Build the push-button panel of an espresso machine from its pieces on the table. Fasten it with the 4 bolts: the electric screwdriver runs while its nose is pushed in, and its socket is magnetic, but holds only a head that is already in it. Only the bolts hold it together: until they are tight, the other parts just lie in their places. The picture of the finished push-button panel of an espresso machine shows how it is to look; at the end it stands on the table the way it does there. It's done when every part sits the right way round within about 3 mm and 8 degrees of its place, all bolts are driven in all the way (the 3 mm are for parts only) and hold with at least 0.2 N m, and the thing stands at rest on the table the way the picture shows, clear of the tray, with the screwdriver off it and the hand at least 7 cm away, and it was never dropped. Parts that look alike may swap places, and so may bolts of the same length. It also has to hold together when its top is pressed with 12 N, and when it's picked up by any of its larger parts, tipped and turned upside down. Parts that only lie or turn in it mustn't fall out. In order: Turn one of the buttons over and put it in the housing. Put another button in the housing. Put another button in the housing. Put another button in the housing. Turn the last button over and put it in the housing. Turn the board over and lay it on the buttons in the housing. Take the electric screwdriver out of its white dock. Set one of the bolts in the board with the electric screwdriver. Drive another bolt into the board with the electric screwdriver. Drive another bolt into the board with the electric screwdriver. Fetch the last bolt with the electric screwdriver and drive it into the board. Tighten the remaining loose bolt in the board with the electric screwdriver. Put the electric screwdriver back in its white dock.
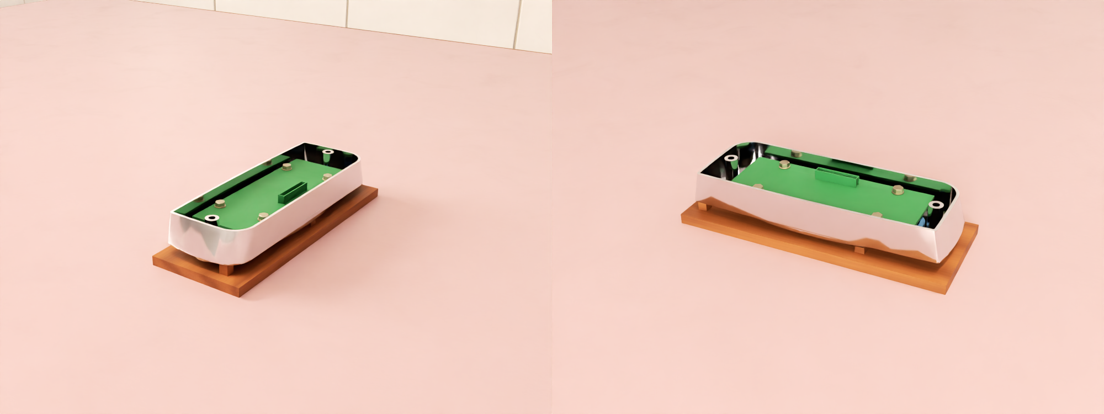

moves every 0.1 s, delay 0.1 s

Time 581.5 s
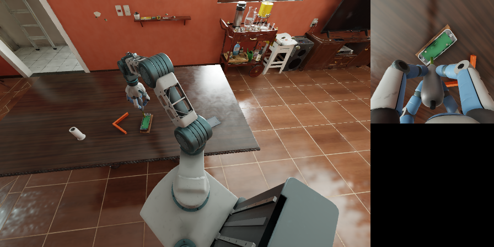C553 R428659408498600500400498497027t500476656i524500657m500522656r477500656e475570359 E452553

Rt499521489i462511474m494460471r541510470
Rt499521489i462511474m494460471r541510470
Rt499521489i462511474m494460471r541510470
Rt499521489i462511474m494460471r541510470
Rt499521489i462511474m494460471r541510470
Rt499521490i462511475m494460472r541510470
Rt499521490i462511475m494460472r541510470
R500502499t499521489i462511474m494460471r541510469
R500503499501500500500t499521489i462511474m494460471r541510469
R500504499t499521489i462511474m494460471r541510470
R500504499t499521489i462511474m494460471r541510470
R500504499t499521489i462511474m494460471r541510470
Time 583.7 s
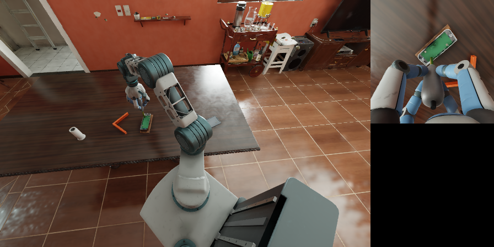C553 R428660408498600500400498497027t500476656i524500657m500522656r477500656e475570359 E452553

Rt499521489i462511474m494460471r541510470
R500502500t499521489i462511474m494460471r540510470
R500501500t499521489i462511474m494460471r540510470
R499500500t499521489i462511474m494460471r541510470
R499500501t499521489i462511474m494460471r541510470
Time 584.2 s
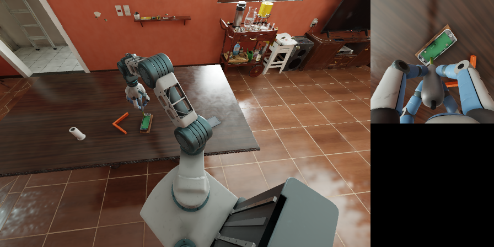C553 R428660408498600500400498497027t500476656i524500657m500522656r477500656e475570358 E452553

R500500501t499521489i462511474m494460471r541510470
R500500500t499521490i462511475m494460471r541510470
Rt499521490i462511475m494460471r541510470
Rt499521490i462511475m494460471r541510470
Rt499521489i462511474m494459470r541510469
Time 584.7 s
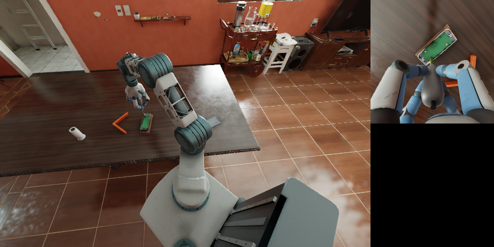C553 R428659408498600500400498497027t500476656i524500657m500522656r477500656e475570358 E452553

Rt499521489i462511474m494459470r541510469
Rt499521490i462511475m494460471r541510470
Rt499521489i462511474m494460471r541510470
R500502500t499521490i462511475m494460471r541510470
R500503500t499521489i462511474m494459470r541510469
